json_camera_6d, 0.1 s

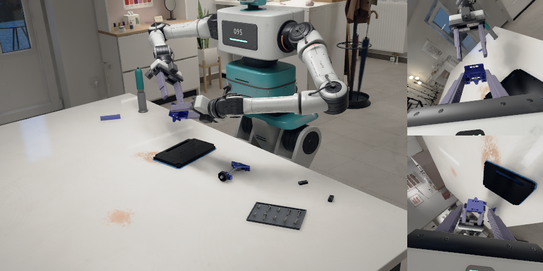R -112 -133 1649, 21 78 -59, 67 33 67, 72. L -83 -84 1596, -71 3 71, 67 34 66, 57. Base. Camera 703, -6 -92 -38
{"right": {"position": [-0.112, -0.133, 1.649], "rotation": [-0.712, 0.539, 0.450, 0.670, 0.328, 0.666], "gripper": 0.072}, "left": {"position": [-0.083, -0.084, 1.596], "rotation": [0.223, -0.940, 0.260, 0.672, 0.341, 0.657], "gripper": 0.057}, "base": [0.000, 0.000, 0.000]}

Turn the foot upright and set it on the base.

{"right": {"position": [-0.135, -0.148, 1.686], "rotation": [-0.734, 0.454, 0.505, 0.648, 0.248, 0.720], "gripper": 0.072}, "left": {"position": [-0.084, -0.078, 1.596], "rotation": [0.221, -0.920, 0.324, 0.686, 0.382, 0.619], "gripper": 0.047}, "base": [0.000, 0.000, 0.000]}
